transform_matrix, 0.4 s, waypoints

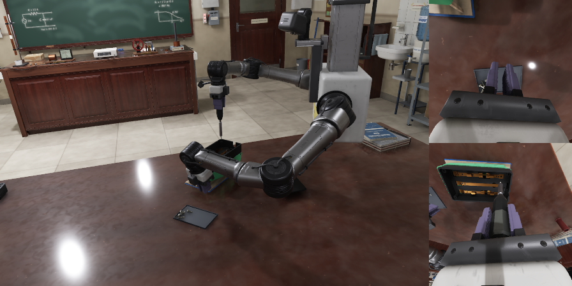R 528 -21 310, 0 1 -100, -21 -98 -1, 29. L 531 364 96, -14 -24 -96, -83 55 -2, 13. Base. Camera 248 1432 779, 19 -89 -41, -98 -19 -6
right matrix: 0.977 -0.211 -0.003 0.528 -0.211 -0.977 0.008 -0.021 -0.004 -0.007 -1.000 0.310; gripper: 0.029
left matrix: -0.535 -0.832 -0.143 0.531 -0.796 0.554 -0.243 0.364 0.282 -0.016 -0.959 0.096; gripper: 0.013
base: 0.000 0.000 0.000

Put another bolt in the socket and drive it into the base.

right matrix: 0.977 -0.211 0.007 0.532 -0.211 -0.977 0.024 -0.024 0.002 -0.025 -1.000 0.296; gripper: 0.000
left matrix: -0.763 -0.639 -0.096 0.543 -0.621 0.767 -0.161 0.378 0.176 -0.063 -0.982 0.093; gripper: 0.012
